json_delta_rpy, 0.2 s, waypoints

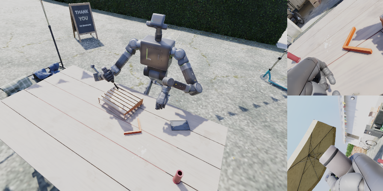R 494 -150 360, -43 76 50, 90 42 12, 0, tips 37 65 102, 20 35 72, 5 33 72, -9 29 68, -21 28 67. L 465 220 114, 0 0 -100, -100 0 0, 5, tips 17 -32 106, 18 -62 108, 7 -44 75, -10 -40 66, -22 -39 59. Base. Camera 1292 431 948, -70 -29 -65, -42 90 5

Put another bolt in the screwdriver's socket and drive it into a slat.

{"right": {"position": {"x": -0.3, "y": 0.9, "z": 0.8}, "rotation": {"roll": -0.3, "pitch": -0.2, "yaw": 0.0}, "thumb": {"thumb_x": -2.8, "thumb_y": 5.5, "thumb_z": -2.9}, "index": {"index_x": 2.2, "index_y": 10.1, "index_z": -17.9}, "middle": {"middle_x": -0.4, "middle_y": 9.0, "middle_z": -15.0}, "ring": {"ring_x": -1.8, "ring_y": 14.0, "ring_z": -17.0}, "little": {"little_x": -0.1, "little_y": 10.9, "little_z": -20.1}}, "left": {"position": {"x": 1.3, "y": 1.0, "z": -3.1}, "rotation": {"roll": 0.0, "pitch": 0.0, "yaw": -0.2}, "index": {"index_x": -0.3, "index_y": 0.2, "index_z": -0.1}, "middle": {"middle_x": 0.0, "middle_y": -0.1, "middle_z": 0.2}, "ring": {"ring_x": -0.2, "ring_y": 0.0, "ring_z": -0.5}, "little": {"little_x": 0.3, "little_y": 0.0, "little_z": -0.5}}, "base": {"forward": -0.1, "left": 0.0, "turn_left": 0.0}}
